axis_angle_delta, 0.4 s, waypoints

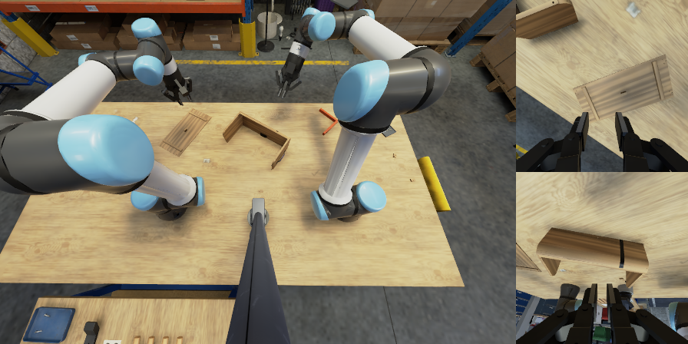R 552 -110 231, -52 33 -79, -42 -90 -11, 12. L 505 347 233, 1 -2 -100, -64 77 -2, 34. Camera -103 0 839, 38 0 -93, 1 -100 0

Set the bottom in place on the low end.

right position: -1.9 3.6 -3.9; rotation: 0.17 0.93 -0.33 20.1
left position: -1.5 7.9 -7.6; rotation: 0.01 0.02 1.00 20.1
